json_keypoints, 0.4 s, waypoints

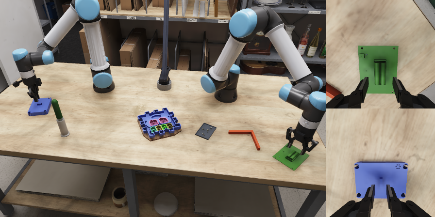R 348 -736 86, 0 -1 -100, -95 -31 0, 25. L 562 709 72, 0 -1 -100, 68 73 -1, 52. Camera 1449 198 917, -79 -11 -60, -14 99 0
{"right": {"points": [347.8, -735.4, 205.8, 369.8, -729.1, 85.8, 326.6, -743.0, 85.7]}, "left": {"points": [562.1, 709.2, 191.8, 586.4, 734.9, 71.6, 537.4, 682.2, 72.0]}}

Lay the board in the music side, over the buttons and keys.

{"right": {"points": [347.9, -735.3, 206.2, 370.0, -729.1, 86.2, 326.8, -743.0, 86.2]}, "left": {"points": [560.6, 706.8, 154.6, 584.8, 732.5, 34.4, 535.8, 679.7, 34.8]}}
